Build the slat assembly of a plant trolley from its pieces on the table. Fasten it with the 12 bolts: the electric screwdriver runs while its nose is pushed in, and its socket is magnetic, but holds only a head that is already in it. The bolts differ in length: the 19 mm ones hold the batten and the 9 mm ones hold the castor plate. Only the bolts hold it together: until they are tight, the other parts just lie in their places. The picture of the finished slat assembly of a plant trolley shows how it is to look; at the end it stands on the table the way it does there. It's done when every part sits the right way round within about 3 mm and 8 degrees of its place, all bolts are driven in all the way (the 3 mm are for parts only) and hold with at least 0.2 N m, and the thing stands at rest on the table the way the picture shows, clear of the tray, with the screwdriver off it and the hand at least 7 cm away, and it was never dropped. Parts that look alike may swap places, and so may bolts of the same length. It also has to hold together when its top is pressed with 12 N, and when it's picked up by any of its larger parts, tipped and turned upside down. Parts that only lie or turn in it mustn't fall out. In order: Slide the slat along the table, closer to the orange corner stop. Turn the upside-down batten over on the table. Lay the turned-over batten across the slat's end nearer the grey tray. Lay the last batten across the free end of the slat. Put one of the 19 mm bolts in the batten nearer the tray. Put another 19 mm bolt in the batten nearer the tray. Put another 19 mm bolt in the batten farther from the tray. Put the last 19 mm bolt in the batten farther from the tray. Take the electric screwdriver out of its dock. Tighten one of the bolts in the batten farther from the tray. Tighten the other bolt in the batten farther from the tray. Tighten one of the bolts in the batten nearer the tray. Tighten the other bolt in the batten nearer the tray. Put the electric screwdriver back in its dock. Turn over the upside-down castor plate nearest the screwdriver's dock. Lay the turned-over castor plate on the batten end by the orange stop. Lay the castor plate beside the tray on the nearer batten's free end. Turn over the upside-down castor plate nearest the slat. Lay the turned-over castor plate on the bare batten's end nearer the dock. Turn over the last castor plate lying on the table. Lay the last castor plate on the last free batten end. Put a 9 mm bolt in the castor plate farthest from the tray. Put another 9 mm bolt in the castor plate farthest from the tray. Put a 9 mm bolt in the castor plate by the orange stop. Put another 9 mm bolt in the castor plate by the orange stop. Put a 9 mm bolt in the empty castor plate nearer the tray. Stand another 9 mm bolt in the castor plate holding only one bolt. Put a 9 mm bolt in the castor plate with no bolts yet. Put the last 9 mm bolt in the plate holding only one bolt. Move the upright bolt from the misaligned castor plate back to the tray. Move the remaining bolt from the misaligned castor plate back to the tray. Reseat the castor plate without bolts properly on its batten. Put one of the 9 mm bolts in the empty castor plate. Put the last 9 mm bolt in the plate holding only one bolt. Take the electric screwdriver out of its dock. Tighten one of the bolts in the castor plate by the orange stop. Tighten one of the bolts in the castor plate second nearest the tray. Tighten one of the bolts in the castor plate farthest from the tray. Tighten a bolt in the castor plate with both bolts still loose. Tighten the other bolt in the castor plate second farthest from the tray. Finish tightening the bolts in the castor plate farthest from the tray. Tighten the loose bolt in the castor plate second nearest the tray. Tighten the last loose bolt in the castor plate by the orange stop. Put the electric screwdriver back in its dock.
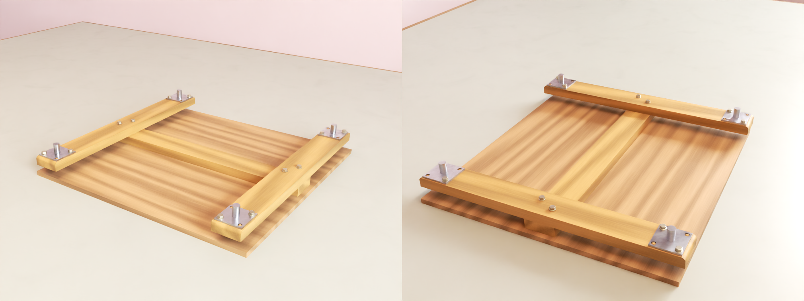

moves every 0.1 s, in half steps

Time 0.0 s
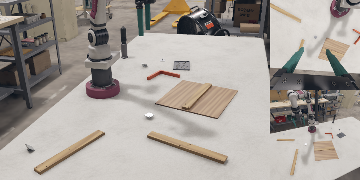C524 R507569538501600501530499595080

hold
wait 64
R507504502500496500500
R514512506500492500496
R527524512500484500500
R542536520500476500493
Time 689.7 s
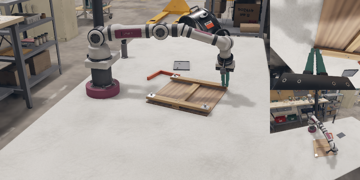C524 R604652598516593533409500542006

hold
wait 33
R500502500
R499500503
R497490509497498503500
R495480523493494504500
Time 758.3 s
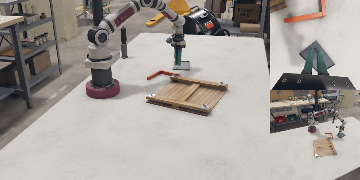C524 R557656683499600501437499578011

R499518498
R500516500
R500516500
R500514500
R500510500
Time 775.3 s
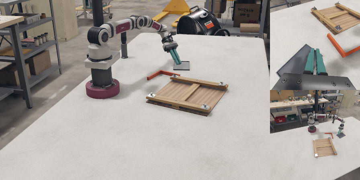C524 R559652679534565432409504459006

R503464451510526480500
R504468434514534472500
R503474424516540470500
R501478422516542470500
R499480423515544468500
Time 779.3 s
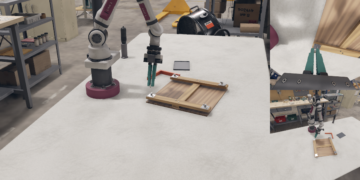C524 R513644583489593466594499465006

hold
hold
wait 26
R500502500
R498506501501500502500
R498512501
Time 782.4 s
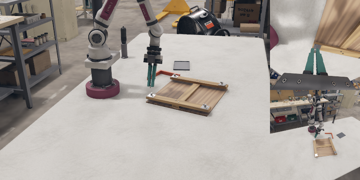C524 R513645583488593466594500466006

R501518502501500502500
R501522502501500502500
R501524502501500502500
R500522500
R500516500
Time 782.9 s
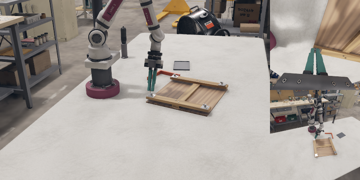C524 R513651583486593466594501466006

R500510500
R500508500
R500506500
R502504499
hold
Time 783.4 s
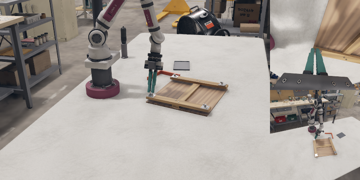C524 R513653583487593466594501466006

hold
hold
R499502498501500502500
hold
hold
R503500501
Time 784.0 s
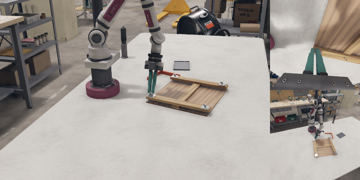C524 R513653583486593466594502466006

R501502502
hold
R500502500
R500502500
hold
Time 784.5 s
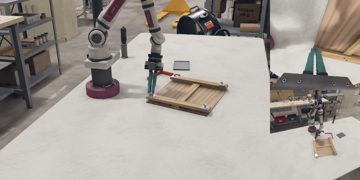C524 R513653583486593466594502466006

hold
hold
hold
R500500500500500500514
R500500500500500500504
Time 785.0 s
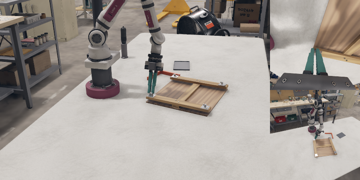C524 R513653583486593466594502466011

hold
hold
hold
hold
hold
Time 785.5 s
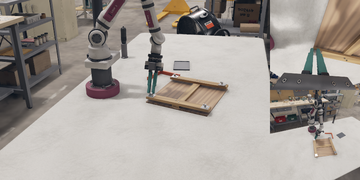C524 R513653583486593466594502466010

hold
hold
hold
hold
hold
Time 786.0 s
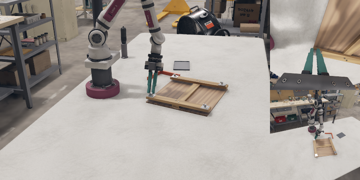C524 R513653583486593466594502466010

hold
hold
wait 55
R500498500
R500494500
R501488502
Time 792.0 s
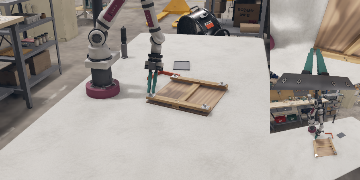C524 R513653583486593466594502466010

R502480506
R504470507500498500503
R512462505503494501500
R521460500504486505510
R532462496507474510500
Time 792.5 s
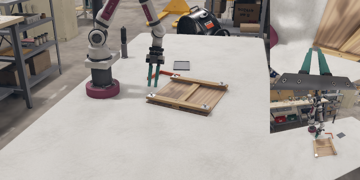C524 R515644584487593467596503471020

R542468495509464514509
R553474494511456515500
R559480494516452516508
R561486495517450515500
R562490497517446514509
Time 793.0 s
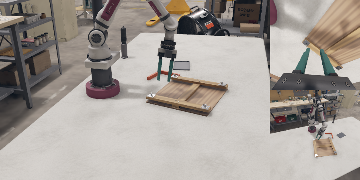C524 R529638583485595473598518511037

R560492498516446512500
R560494498518446509507
R561494500519446509500
R561496500519446507503
R559498502518446505500
